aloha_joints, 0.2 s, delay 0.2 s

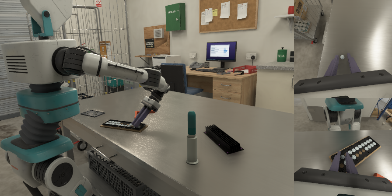R joints 68 36 -88 61 -64 99 -128, 397 -211 29, -62 35 -71, 49 87 0, 21. L joints 60 72 -74 65 -90 50 -8, 545 586 40, 42 1 -91, 1 -100 0, 36. Torso joints 346. Base. Camera -490 -983 472, 77 59 -25, 59 -80 -6
[1.045, 1.250, -1.297, 1.142, -1.564, 0.866, -0.142, 0.28, 1.180, 0.630, -1.535, 1.058, -1.124, 1.729, -2.231, 0.16, 0.346, 0.000, 0.000, 0.000]

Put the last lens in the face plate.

[1.035, 1.219, -1.295, 1.091, -1.553, 0.853, -0.171, 0.28, 1.179, 0.630, -1.535, 1.057, -1.124, 1.729, -2.232, 0.16, 0.346, 0.000, 0.000, 0.000]
